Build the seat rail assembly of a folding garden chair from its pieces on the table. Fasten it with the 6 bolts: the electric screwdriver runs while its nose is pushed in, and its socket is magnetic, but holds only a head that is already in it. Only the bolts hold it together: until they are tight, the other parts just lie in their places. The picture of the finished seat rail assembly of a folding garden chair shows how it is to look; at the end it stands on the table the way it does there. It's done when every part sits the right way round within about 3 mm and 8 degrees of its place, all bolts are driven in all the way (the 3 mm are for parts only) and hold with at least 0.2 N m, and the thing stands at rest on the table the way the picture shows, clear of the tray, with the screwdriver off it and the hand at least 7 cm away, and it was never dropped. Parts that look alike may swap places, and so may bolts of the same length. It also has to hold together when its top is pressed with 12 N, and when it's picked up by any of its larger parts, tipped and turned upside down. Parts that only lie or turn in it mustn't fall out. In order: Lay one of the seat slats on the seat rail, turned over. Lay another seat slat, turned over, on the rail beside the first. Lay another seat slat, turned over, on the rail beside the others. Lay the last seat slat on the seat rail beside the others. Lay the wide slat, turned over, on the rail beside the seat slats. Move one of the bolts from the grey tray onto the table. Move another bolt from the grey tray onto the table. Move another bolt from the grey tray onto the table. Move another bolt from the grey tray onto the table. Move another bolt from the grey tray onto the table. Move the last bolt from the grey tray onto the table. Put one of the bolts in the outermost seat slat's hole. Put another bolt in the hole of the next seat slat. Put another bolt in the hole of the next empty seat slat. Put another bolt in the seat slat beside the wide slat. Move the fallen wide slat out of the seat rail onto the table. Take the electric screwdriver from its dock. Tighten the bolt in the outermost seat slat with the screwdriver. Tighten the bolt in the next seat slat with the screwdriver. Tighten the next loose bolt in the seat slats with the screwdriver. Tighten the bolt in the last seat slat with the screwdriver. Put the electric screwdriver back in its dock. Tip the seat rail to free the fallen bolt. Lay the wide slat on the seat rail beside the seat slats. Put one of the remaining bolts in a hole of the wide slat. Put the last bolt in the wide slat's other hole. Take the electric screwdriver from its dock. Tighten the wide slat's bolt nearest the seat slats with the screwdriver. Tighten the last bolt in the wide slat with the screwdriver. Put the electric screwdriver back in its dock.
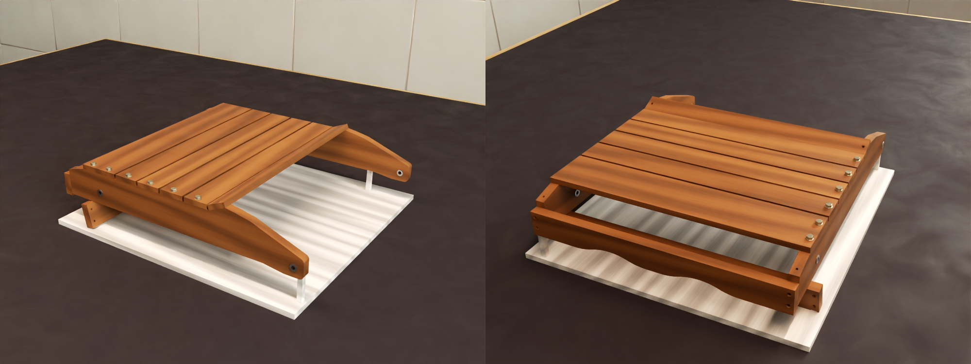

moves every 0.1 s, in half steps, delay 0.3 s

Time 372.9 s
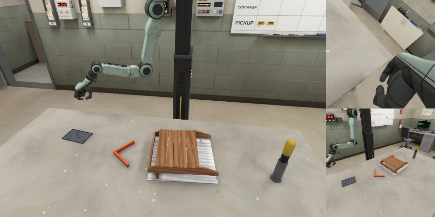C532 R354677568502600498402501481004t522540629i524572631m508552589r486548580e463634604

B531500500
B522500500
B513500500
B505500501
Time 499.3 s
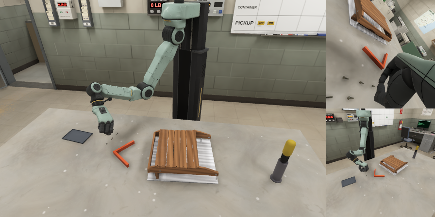C532 R418678470485597480566495425000t522546628i525565631m509552582r487550573e468653551

R582468445508514499500
R586480443510514497500r500500501
R586490443510514497500m500500501
R587496442508514499500
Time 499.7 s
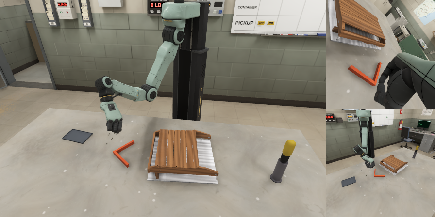C532 R435667459483598489558501418000t522546628i525565631m509552583r487549574e475653544

R587498442510516500500
R589498443511516499500
R589498443508514499500
R587498442508514499500
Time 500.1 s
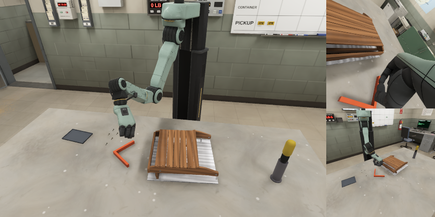C532 R452665449483599498549506413000t522546628i525565631m509552584r487549575e484652536

R587496442508516499500
R587496442508516499500
R587498442510514500500
R589498440510514500500
